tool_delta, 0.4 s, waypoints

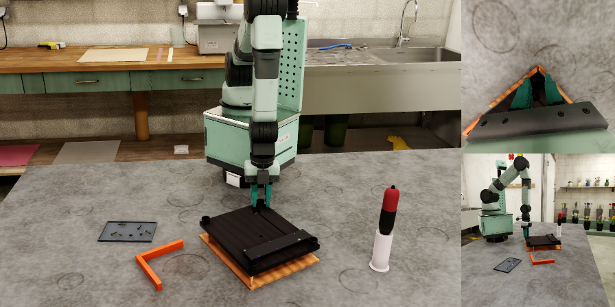R 88 648 1128, 0 100 1, 100 0 3, 28. Camera 712, 0 40 92, 100 0 0

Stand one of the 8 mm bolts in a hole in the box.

R498490480499503498500
